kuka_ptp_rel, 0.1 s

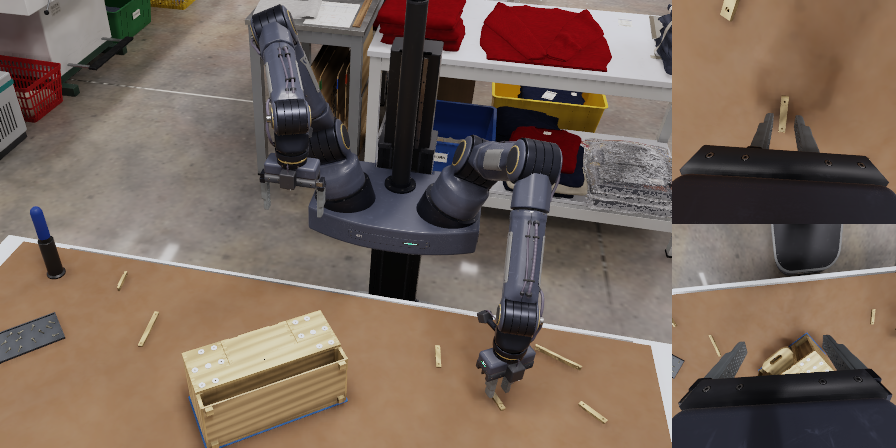R joints -6 10 11 99 -21 79 22, 401 -193 326, 0 0 -100, 0 100 0, 110. L joints 6 54 -12 78 -15 46 31, 558 304 34, 0 -1 -100, -55 83 0, 30. Torso joints 505. Base. Camera 1515 131 1186, -77 -16 -62, -21 98 2

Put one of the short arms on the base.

L: PTP_REL {A1 0.16, A2 0.53, A3 -0.01, A4 -0.19, A5 0.01, A6 -0.37, A7 -0.02}
